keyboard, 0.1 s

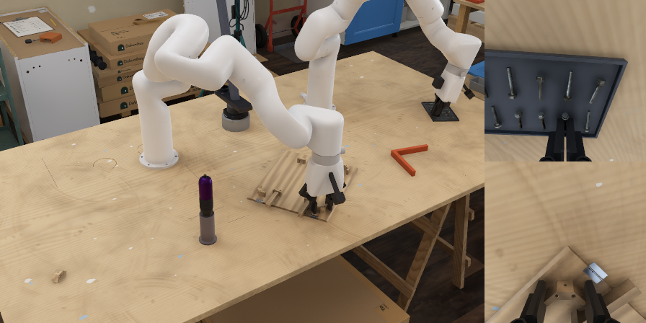R 219 948 1266, 0 100 2, -95 1 -32, 39. L 711 952 1839, -26 97 -2, 10 0 -100, 2. Camera 983, 0 54 84, 100 0 0

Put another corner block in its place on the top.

R> z15 L> x2
